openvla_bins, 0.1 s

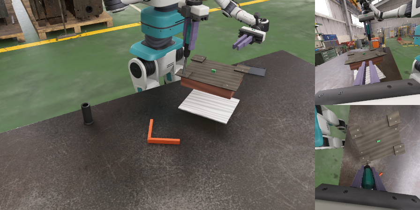R 127 -244 1129, -5 82 57, 56 50 -66, 27. L 393 -290 1371, -69 53 -49, -72 -41 56, 13. Base. Camera 802, 0 -81 -59

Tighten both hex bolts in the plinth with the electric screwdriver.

128 128 127 130 95 106 0 128 128 128 128 128 128 25 128 128 128
